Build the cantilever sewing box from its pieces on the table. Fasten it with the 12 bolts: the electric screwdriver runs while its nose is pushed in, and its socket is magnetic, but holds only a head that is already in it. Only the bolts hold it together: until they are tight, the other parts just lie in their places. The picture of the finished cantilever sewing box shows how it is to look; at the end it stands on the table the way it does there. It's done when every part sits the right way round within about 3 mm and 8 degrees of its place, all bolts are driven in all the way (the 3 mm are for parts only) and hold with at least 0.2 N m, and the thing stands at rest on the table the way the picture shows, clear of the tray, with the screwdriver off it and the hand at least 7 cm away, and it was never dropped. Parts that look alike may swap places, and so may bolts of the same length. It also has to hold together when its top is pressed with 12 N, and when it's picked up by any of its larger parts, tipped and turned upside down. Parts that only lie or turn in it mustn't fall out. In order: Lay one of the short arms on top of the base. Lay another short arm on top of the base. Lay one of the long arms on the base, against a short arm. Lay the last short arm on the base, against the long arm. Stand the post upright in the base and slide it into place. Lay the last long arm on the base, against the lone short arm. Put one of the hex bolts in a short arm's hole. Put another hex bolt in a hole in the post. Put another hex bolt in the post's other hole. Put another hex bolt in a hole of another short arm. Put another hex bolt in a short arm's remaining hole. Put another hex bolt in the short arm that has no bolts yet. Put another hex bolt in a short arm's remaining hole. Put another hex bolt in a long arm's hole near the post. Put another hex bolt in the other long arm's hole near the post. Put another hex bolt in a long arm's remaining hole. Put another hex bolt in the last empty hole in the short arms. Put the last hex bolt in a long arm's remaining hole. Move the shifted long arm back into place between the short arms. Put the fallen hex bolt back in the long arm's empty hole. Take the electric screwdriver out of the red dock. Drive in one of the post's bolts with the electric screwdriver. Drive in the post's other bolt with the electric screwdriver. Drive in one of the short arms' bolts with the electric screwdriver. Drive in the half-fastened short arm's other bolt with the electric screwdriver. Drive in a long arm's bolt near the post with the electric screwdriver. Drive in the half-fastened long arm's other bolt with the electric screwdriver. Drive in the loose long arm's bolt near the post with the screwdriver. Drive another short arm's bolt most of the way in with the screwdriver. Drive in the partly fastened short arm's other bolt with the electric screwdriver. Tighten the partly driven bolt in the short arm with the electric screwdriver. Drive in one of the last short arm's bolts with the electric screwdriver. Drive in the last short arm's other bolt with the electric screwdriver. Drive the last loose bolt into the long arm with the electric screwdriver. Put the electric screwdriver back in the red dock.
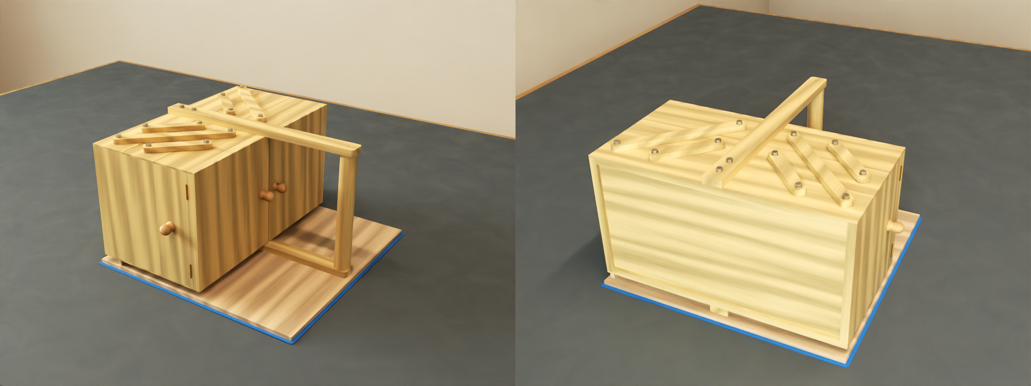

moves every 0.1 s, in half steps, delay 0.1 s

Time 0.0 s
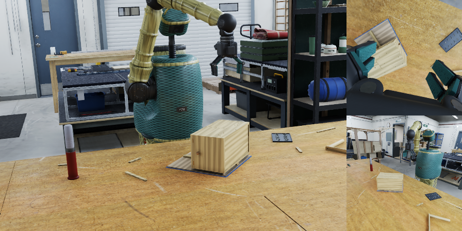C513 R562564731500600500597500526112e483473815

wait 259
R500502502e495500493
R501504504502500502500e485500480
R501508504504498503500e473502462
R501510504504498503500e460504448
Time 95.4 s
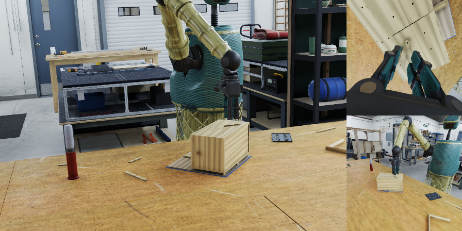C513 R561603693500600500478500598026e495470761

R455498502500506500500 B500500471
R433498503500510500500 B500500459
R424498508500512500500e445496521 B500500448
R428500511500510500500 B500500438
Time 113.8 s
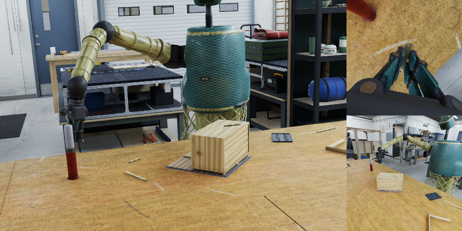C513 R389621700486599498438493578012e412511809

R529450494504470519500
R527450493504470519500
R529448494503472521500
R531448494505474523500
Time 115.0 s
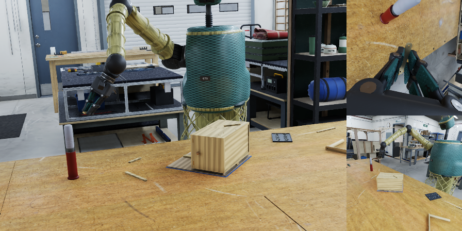C513 R408590696442581489421447532012e439481805

R529448492505488535500e575468486
R531450492505490535500
R529452492503490535500
R531452494503492537500
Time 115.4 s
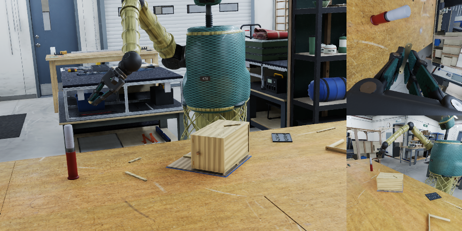C513 R414579694425564485434428522012e455473802

R531452498503494537500
R531450496503496539500e583490483
R529452494501496538500
R529456494501498538500
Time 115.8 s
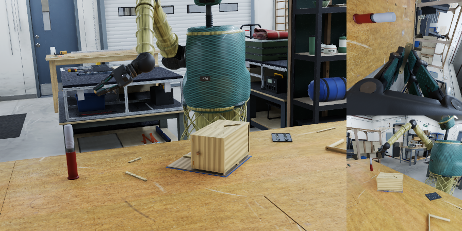C513 R421568693411542482455412517012e473470798

R531456494501498538500
R531454496499498538500e577510480
R529456498497500538500
R525460497497500538500e561520478
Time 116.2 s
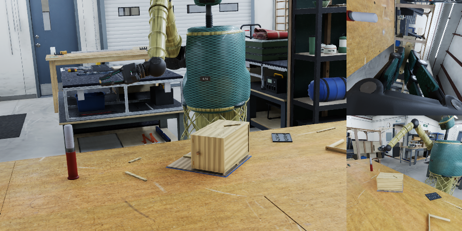C513 R427559692403516480480403516012e490470794

R527462497497500536500e537520481
R525464497498502534500e516518482
R521470497496502528500e512518485
R515478496497500522500e502516488
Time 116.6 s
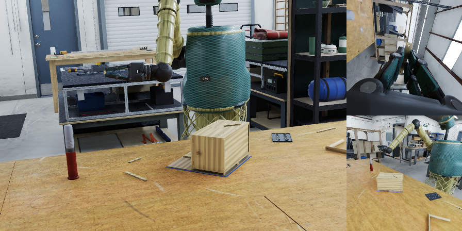C513 R433550691403490480506402518012e499474791

R508488497498500514500e487512492
R502492498499500508500e482506496
hold
hold
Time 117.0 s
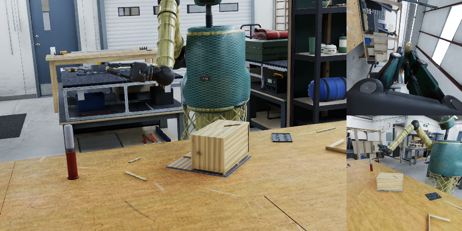C513 R435547690404479480517403520012e498476789

hold
R502500500
hold
hold
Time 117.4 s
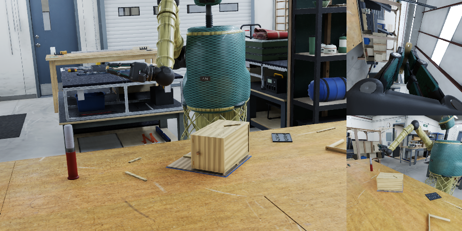C513 R435547690404479480517404520012e498476789

hold
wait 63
B500500501
R509500495500498502500 B500500509
R533500480500496502500 B500500524
